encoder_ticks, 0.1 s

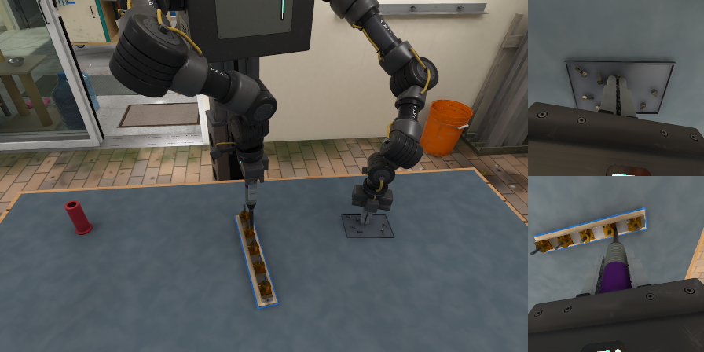R joints 86 10 -124 113 -58 -16 107, 386 -111 180, 0 0 -100, -99 13 0, 31. L joints 49 28 -85 71 -62 -28 91, 471 245 15, 0 0 -100, 56 83 0, 3. Torso joints 903. Camera 1005 -327 777, -71 29 -64, 37 93 1
3032,2166,633,3337,1386,1862,3262,31,2609,2363,1079,2851,1343,1732,3079,3,903

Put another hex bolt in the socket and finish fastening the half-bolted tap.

3035,2166,635,3339,1384,1866,3264,0,2611,2367,1082,2861,1336,1730,3085,0,903
